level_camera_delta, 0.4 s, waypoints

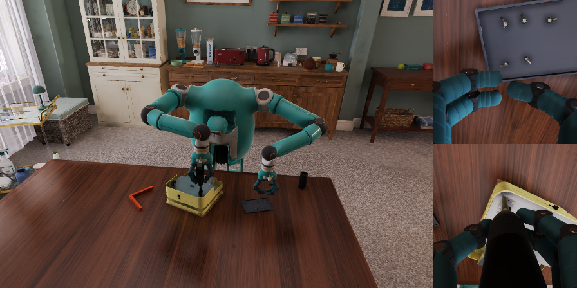R -64 726 1065, -3 100 1, -100 -3 0, 22, tips 0 -20 146, 12 20 146, -12 19 147. L 251 875 1161, 0 100 0, -100 0 -3, 5, tips 0 11 129, 12 -11 130, -12 -11 130. Base. Camera 922, 0 46 89, 100 -1 0

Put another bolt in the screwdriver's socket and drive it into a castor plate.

R499508500500500500485t500531485i500473487m500476490 L500500500500500500499t500500500i500501500m500501500 B500500500
